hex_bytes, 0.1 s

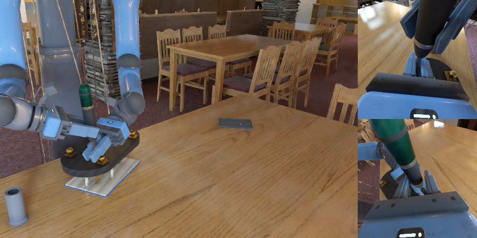R -222 359 787, 80 38 46, 47 6 -88, 38. L -225 436 778, -42 39 -82, -88 5 47, 14. Base. Camera 573, 1 38 92, 100 -3 0

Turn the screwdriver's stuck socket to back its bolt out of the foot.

8087F47FC8038187E99BC7FB7FC7F78428027E5FF3800800800
